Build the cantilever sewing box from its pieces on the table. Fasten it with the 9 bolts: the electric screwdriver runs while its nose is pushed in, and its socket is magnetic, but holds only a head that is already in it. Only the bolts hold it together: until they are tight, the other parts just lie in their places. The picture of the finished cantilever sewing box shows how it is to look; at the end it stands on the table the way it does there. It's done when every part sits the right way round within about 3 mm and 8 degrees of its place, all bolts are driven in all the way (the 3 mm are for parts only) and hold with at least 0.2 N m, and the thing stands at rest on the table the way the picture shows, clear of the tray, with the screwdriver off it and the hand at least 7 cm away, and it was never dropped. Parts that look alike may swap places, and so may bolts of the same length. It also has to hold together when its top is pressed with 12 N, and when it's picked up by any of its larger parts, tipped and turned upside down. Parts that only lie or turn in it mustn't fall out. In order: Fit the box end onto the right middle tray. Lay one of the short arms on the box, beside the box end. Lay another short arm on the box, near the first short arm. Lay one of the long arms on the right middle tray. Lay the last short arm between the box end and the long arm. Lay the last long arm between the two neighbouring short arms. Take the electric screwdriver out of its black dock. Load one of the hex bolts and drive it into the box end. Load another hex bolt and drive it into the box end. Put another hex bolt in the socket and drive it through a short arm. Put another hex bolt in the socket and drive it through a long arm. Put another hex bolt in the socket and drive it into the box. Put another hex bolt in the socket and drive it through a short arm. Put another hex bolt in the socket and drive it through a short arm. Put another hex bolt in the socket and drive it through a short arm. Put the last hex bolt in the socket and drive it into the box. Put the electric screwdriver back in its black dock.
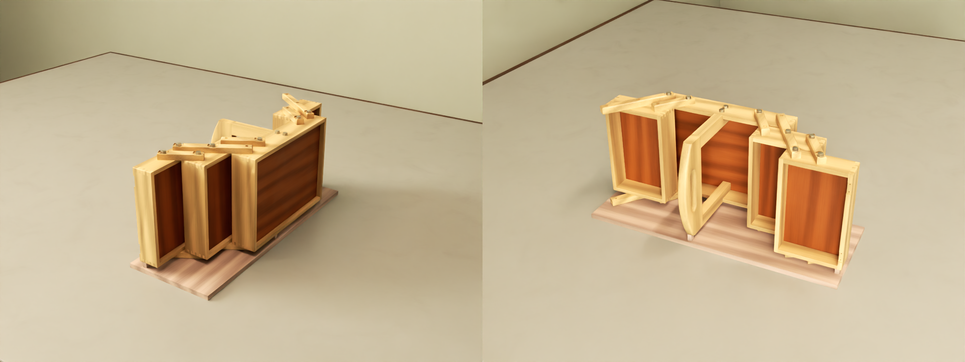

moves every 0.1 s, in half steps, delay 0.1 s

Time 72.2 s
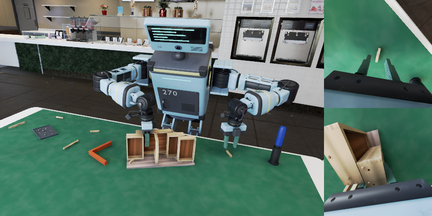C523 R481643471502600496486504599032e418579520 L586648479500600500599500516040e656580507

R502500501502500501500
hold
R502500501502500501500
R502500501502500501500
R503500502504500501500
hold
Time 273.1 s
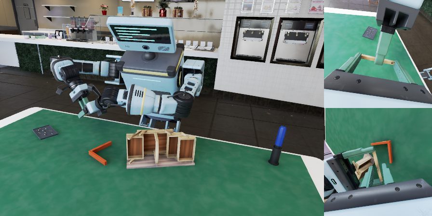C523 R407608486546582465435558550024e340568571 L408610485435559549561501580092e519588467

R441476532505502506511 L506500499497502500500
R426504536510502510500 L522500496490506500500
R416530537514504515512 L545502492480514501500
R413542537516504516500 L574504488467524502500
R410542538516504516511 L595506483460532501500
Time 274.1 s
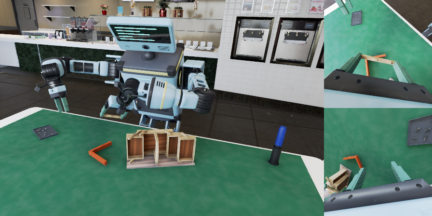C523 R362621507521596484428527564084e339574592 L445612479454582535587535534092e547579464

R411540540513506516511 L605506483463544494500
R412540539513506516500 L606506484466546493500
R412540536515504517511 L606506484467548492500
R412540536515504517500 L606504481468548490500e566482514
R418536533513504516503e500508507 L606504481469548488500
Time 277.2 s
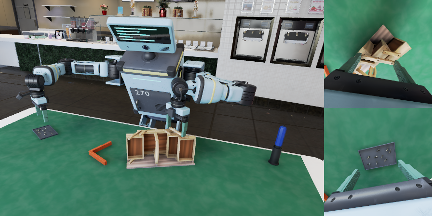C523 R328636521500600500429500571109e339577597 L515622467499600500563500422092e590577479

L500512497
L500514497
L501510498
L500506500
L500508500
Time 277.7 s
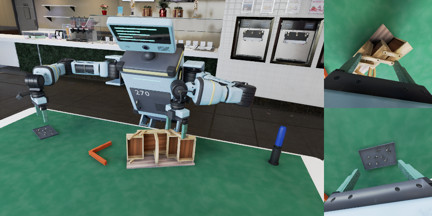C523 R328636521500600500429500571109e339577597 L514624466499600500563500422092e591578479

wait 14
L500504500
L500500500
L502498501498502499500
hold
L502500501500502500500
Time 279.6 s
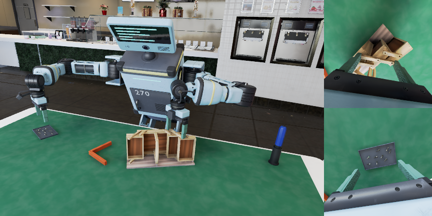C523 R328636521500600500429500571109e339577597 L515624466500600499562499422092e590578479

L500502500
L500504500
L500506500
hold
hold
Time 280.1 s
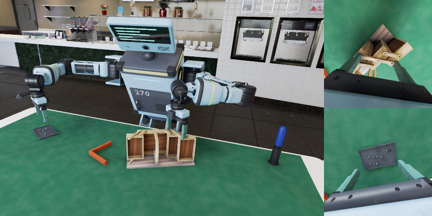C523 R328636521500600500429500571109e339577597 L515625467500600499562500421092e591578479

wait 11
L502504501500500500514
L502504501500500500509
hold
hold
L498500499
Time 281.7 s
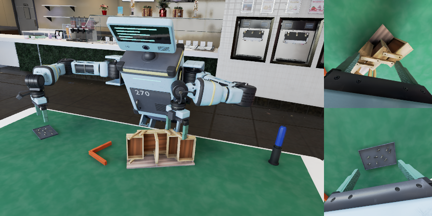C523 R328636521500600500429500571109e339577597 L515625467500600499562500421101e591578479

L498492499
L501482498
L500468500
L500462500
L500468500
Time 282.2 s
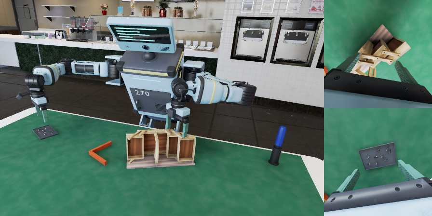C523 R328636521500600500429500571109e339577597 L515620467500600499562500421101e590576479

L500480500
L500492500
hold
hold
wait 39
L500500500500500500494
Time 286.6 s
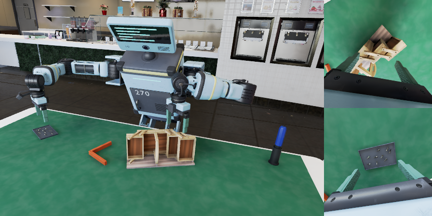C523 R328636521500600500429500571109e339577597 L515617467500600499562500421101e590575479

L512496501500496500500
L529488501500490500481
L556478500500484500500
L583470499500476500483
L598468500500470500500
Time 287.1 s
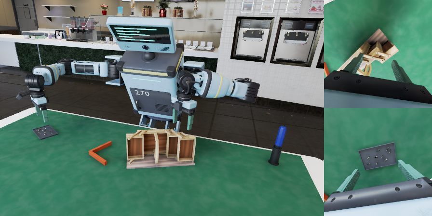C523 R328636520500600500429500571109e339577597 L526612467500600499571500429066e599574486

L600468499501468498493
L602474498501468498500
L604480494500468500500
L606486495500468500500
L607490497501468498500
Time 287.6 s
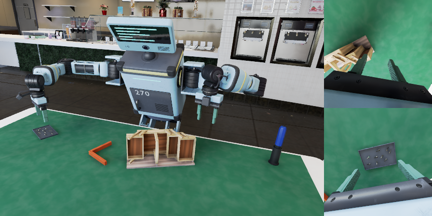C523 R328636521500600500429500571109e339577597 L554606466499600499589500454059e615574507

L606494498501468498500
L604496497501468498500
L607496497501466498500
L604494497500468500500e517510556
L603492499500468500500
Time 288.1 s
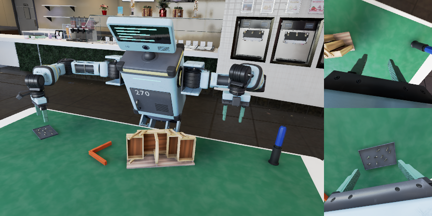C523 R328636520500600500429500571109e339578597 L583604465500600500599500483059e623576526

L602492498500468497500
L602494498500468497500e508504535
Re500492500 L602496498500470500500
L600494499500470500500
L600496499501468498500e503476524
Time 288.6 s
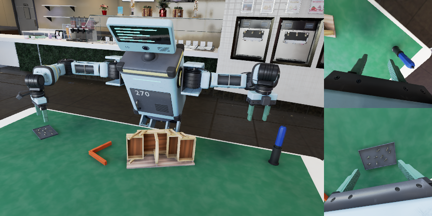C523 R328636520500600500429500571109e339577597 L611602465499600500599501512059e625575535

R499502502 L599496498501468498500e502468518
Re500504500 L598494495500470497500e499464512
L583496497500474497500e497468505
L556498497498482499500
L531496497498490499500e497484500
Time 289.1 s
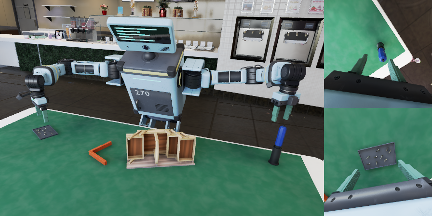C523 R328636521500600500429500571109e339578597 L633601465500600501593500537059e625568538

hold
L503500500
hold
L500500500
hold
hold
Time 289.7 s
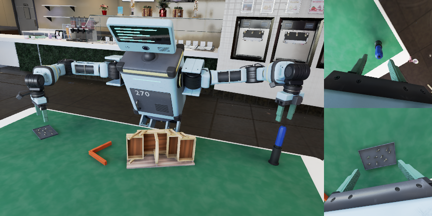C523 R328636521500600500429500571109e339578597 L635601464500600501592499538059e624567538

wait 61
R503502500500508500493 L500502500500506500503
R507508497500520500500 L501506498500516500500
R511514495500538500477 L504510498500532500490
R517520493502556501500e500494493 L507516497500548500500
R521522490500568500477 L508524499500552500493e502502504
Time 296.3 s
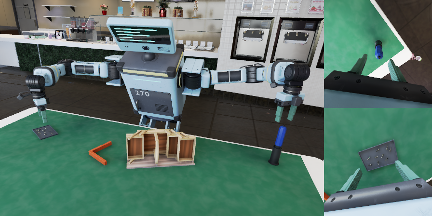C523 R331639520500600501451499587084e339578596 L636603464500600501599499516049e624566538

R522526489500572500500 L508534499500544500500
R522526489500574500477 L504544498500530500500
R522524489500576500500 L503552500500514500500
R521524490500574500479 L500558500
R521524490500572500500 L500558500
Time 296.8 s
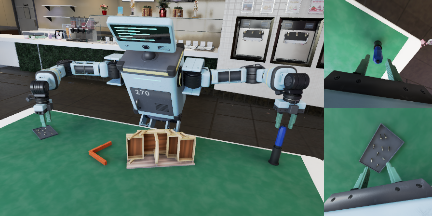C523 R336645517500600500511500599041e339579593 L637614464500600501600500492046e625567539

R520522489500570500479 L500552500500500500503
R520522489500568500500e499498484 L499542502
R518520491500558500491 L499530502e500506503
R513514495500542500500 L500518500497500500495
R508508499500526500500 L500508500
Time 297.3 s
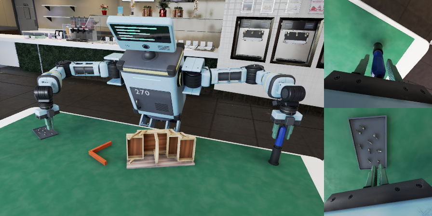C523 R341651515500600500565500576007e339580590 L637626464500600501600500492049e625568540

L500500500
L498502499500500500460
L500502500500500500460
L500500500500500500470
hold
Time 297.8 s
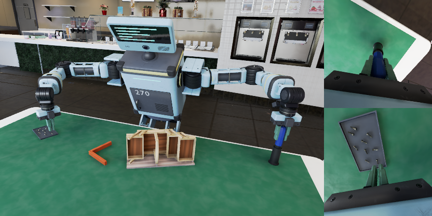C523 R342651514500600500571500571007e339580590 L637626464500600500600500492028e625568540

hold
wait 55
L500500500e501512498
Re500492497 Le501522498
Le501524498
Le503524500
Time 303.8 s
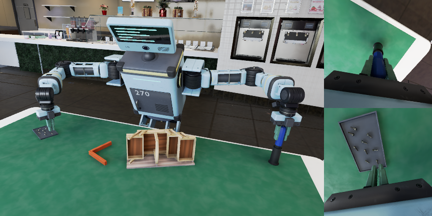C523 R342651514500600500571500571007e339580590 L637626464500600500600500492028e625571540

Le501524498
Re501502498 Le501522498
Le501526496
R500496497e501494498 Le500520497
Le501524496
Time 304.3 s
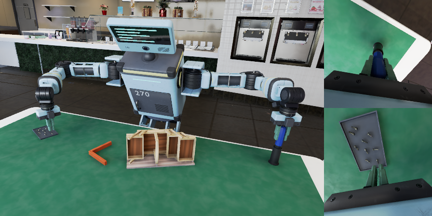C523 R342652515500600500571500571007e339580590 L637626464500600500600500492028e625578540

Le500522497
Re501500498
Le500510497
Re500492497
Le500510497
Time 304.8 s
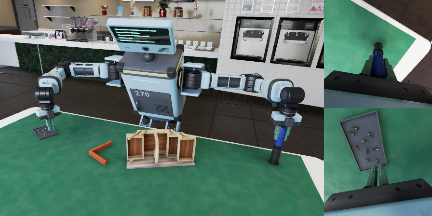C523 R342651514500600500571500571007e339581590 L637626464500600500600500492028e625581540

Re500490497
Le500506497
hold
hold
hold
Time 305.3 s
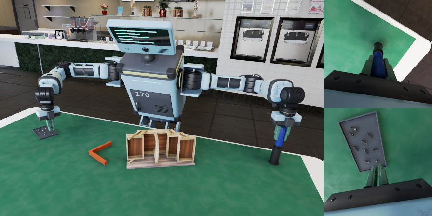C523 R342651514500600500571500571007e339580590 L637626464500600500600500492028e625581540

hold
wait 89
R500508500 L500494500
R500522500 L498486499
R500528500 L498460499
R500526500 L500430500
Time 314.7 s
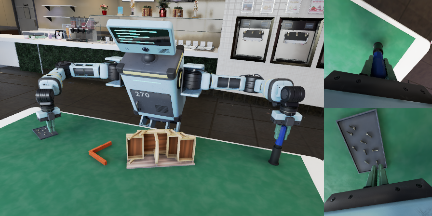C523 R342655514500600500571500571007e338581589 L637623464500600500600500492028e625581539

R500520500 L500408500
R500512500 L498400499
R500508500 L489420485e494478464
R500506500 L471458465501498498500
L453496445
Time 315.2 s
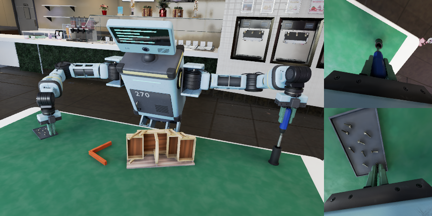C523 R342658514500600500571500571007e338581588 L634602460500600500600500493028e624577531

L442520430500498500500
L432526430
L425522440500498500500
L415508461500496500500
L405494483
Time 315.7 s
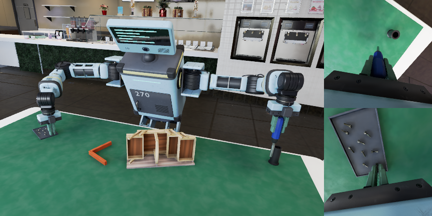C523 R342658514500600500571500571006e338581589 L615607444501600501600499495028e620577517

L397484497500496500500
L395482500499494502500
L395482500
L397480504502496501500
L398472507502496501500
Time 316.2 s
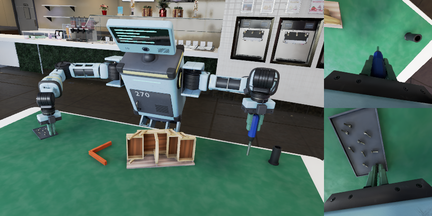C523 R342658514500600500571500571006e338581589 L584602444501600500600499500028e616577509

L399464508500496500500
L403458513500496500500e472482456
Re500502497 L404456516500496500500e471468458
L404456516499494502500e469462461
R500504503 L404456519e464462458
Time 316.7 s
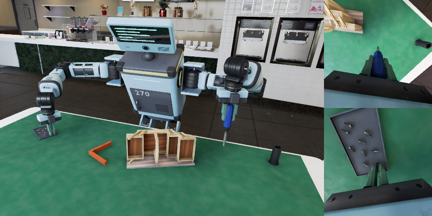C523 R342658514500600500571500571007e339581588 L561593447501600500600499504028e609572497

Re498502499 L404460523500496500500
L407476528502496501500e462466467
L410484535502496501500
L409484539499496502500e463464472
L409494544500496500500
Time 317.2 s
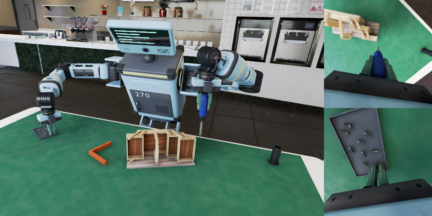C523 R342658514500600500571500571006e338581588 L535586456501600500600499508028e598563487

L410496542500494500500
L407496542e445474467
L407494542502496501500
L409492544502496501500
L407492542499496502500
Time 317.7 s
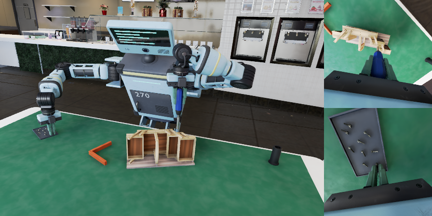C523 R342658514500600500571500571007e338582589 L511585468501600500599499512028e582555478

L410494542499494502500e428466474
L409494544
L409494544500496500500
L410496542500496500500
L407494542502496501500e412470493
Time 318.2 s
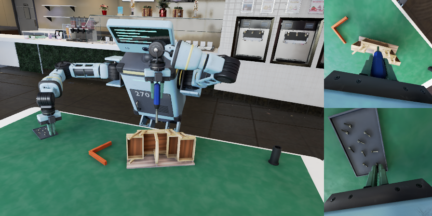C523 R342658514500600500571500571006e338581588 L486584479501600499599499516028e560547472

L407494542502494501500
L408494541500494500500
L411494540
L426494533499498502500
L446496526499496502500
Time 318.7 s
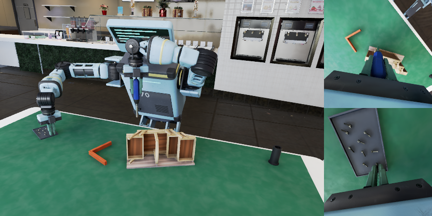C523 R342658514500600500571500571006e338581588 L462583490501600500598499520028e536541473

L471498514
L489498505
hold
hold
hold
hold
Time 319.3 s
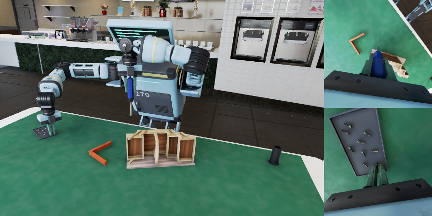C523 R342658514500600500571500571006e338581588 L459583492500600500598500522028e532541474

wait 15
R500502500500500500493
hold
hold
hold
hold
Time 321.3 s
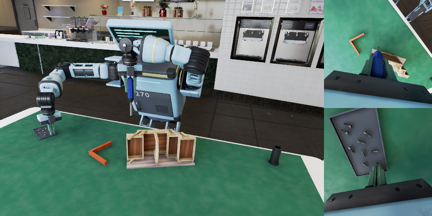C523 R342658514500600500571500571001e338581588 L459583492500600500598500522028e532541474

hold
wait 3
R500494500
R502482501
R517468497502510494500
R539462493506522487500
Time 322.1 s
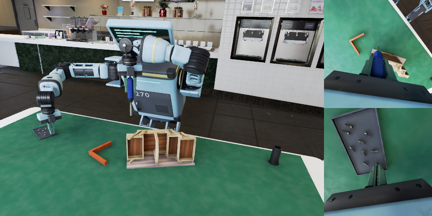C523 R345654514503600501574497567002e338581589 L459583492500600500598500521028e532541474

R568468486510534478500
R590476482512544472500
R602480483517550468500
R605480483520552468500
R605482483523552470500e502496462
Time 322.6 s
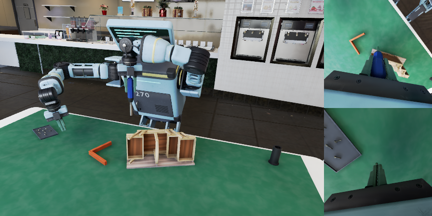C523 R370647510531595509591468527002e339581581 L459583492500600500598500521028e532541474

R603480482526550469500
R604478480529548469500
R603480482531548470500e505502457
R601478480534546472500 Le502496504
R601476480538544473500
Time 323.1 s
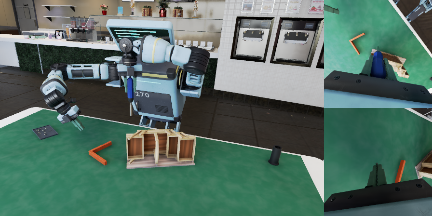C523 R398641504559579515580446474002e340580569 L459583492500600500598500522028e532541474

R600476479541540473500
R597480480541538473500
R596478481543536474500
R596476481546532476500e517512451
R594476480548528477500
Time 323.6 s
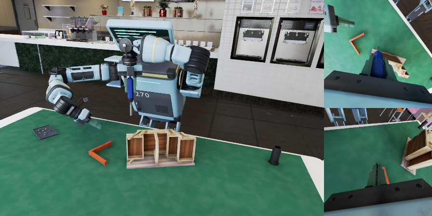C523 R422636500579558519554449433002e344584556 L459583492500600500598500522028e533540474

R594476480548528477500
R593476482549526478500e524544458
R593476482550522477500e527564461
R591476481550518477500e533574462
R588476478552516478500e538576466
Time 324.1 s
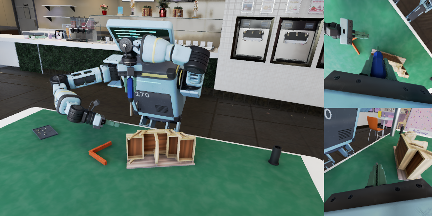C523 R447630495593531522529480407002e351596543 L459583492500600500598500522028e533540474

R570480483541512483500e536564476
R548488490528508488500e526548487
R525492496516504494500
R508498499507502497500
hold
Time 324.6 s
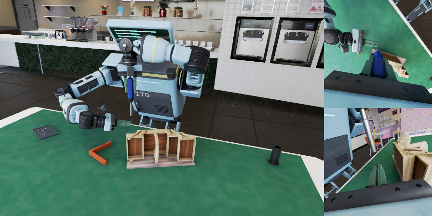C523 R459626492596516522522501402002e357606539 L459583492500600500598500521028e533540474

hold
hold
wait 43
L500504500
L499516502
L497526500
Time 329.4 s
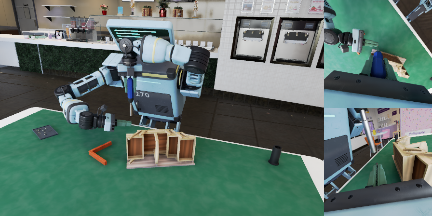C523 R459626492596516522522500402002e357607539 L459585492500600500598500521028e532541474

L497528500
L500522500
L500516500
R500498500 L500510500500504500500
L500508500500512500500
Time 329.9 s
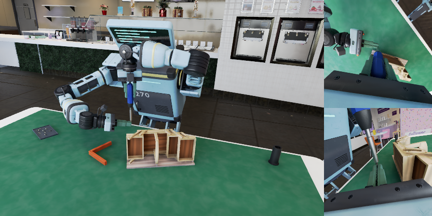C523 R459626492596516522522500402002e357607539 L458591492500600500598500519028e532543472

L500504500500522500500
L497502500500534500500
L499502502500548500500
L500502503500560500500e497514493
L503502502501570498500
